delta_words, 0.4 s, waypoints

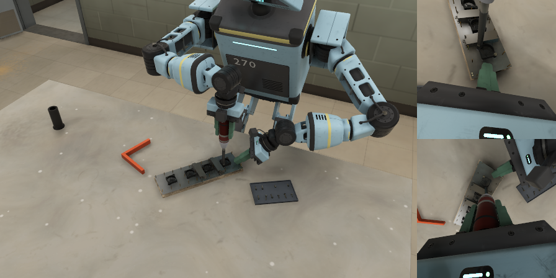R 51 746 932, -1 100 -1, 92 1 -40, 37. L 105 892 952, -74 67 5, 7 0 100, 0. Base. Camera 921, 0 64 77, 100 0 0

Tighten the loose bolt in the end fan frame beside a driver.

R left 1 up 5 near 1 tipaway 0 close 10 L right 1 down 4 tipright 1 B500500500
